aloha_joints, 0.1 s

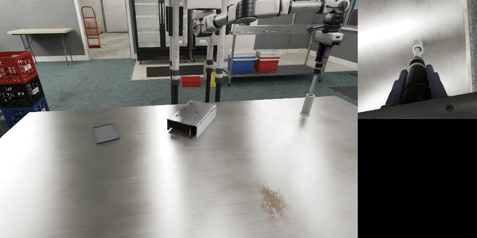R joints -15 106 -96 66 106 -92 -8, 663 469 286, 0 -1 -100, -100 3 0, 31. Torso joints 677. Base. Camera 1594 -305 520, -88 10 -47, 12 99 -1
[-0.259, 1.841, -1.668, 1.145, 1.853, -1.609, -0.142, 0.28, 0.677, 0.000, 0.000, 0.000]

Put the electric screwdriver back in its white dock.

[-0.262, 1.832, -1.671, 1.147, 1.843, -1.598, -0.138, 0.01, 0.677, 0.000, 0.000, 0.000]
